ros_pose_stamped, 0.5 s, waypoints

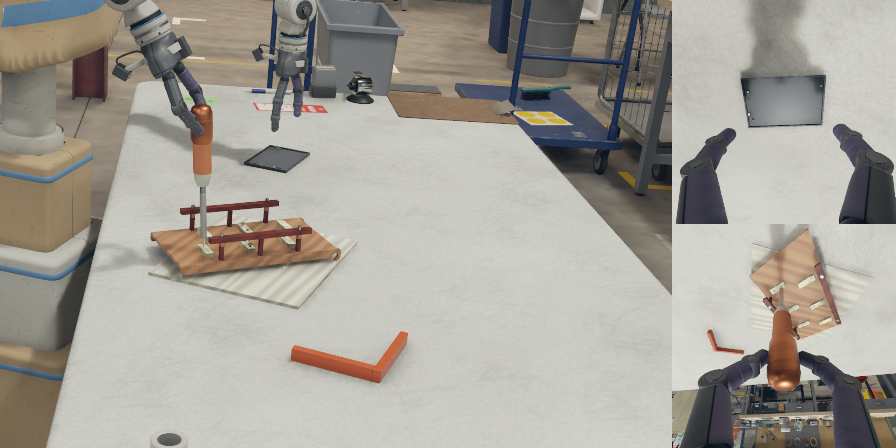R 426 -215 243, 50 10 -86, -14 99 3, 29, tips 0 -24 145, 0 22 146. L 390 384 98, 0 0 -100, 6 100 0, 114, tips 0 66 146, 0 -65 147. Base. Camera 1027 -1787 739, -21 91 -36, 96 26 9
right_pose: {position: {x: 0.4258, y: -0.2151, z: 0.2431}, orientation: {x: -0.063, y: 0.962, z: 0.035, w: 0.264}}
right_gripper: {position: 0.0287}
right_thumb: {thumb_x: 0.0000, thumb_y: -0.0238, thumb_z: 0.1452}
right_index: {index_x: 0.0000, index_y: 0.0215, index_z: 0.1457}
left_pose: {position: {x: 0.3900, y: 0.3841, z: 0.0981}, orientation: {x: 0.031, y: 1.000, z: -0.001, w: 0.001}}
left_gripper: {position: 0.1142}
left_thumb: {thumb_x: 0.0000, thumb_y: 0.0659, thumb_z: 0.1461}
left_index: {index_x: 0.0000, index_y: -0.0649, index_z: 0.1468}
base: {forward: 0.0000, left: 0.0000, turn_left: 0.000}

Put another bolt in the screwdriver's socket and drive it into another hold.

right_pose: {position: {x: 0.4255, y: -0.2153, z: 0.2429}, orientation: {x: -0.062, y: 0.962, z: 0.035, w: 0.264}}
right_gripper: {position: 0.0143}
right_thumb: {thumb_x: 0.0000, thumb_y: 0.0000, thumb_z: 0.1353}
right_index: {index_x: 0.0000, index_y: -0.0117, index_z: 0.1297}
left_pose: {position: {x: 0.3902, y: 0.3838, z: 0.0979}, orientation: {x: 0.031, y: 1.000, z: -0.001, w: 0.001}}
left_thumb: {thumb_x: 0.0000, thumb_y: 0.0651, thumb_z: 0.1462}
left_index: {index_x: 0.0000, index_y: -0.0646, index_z: 0.1465}
base: {forward: -0.0002, left: 0.0005, turn_left: 0.000}
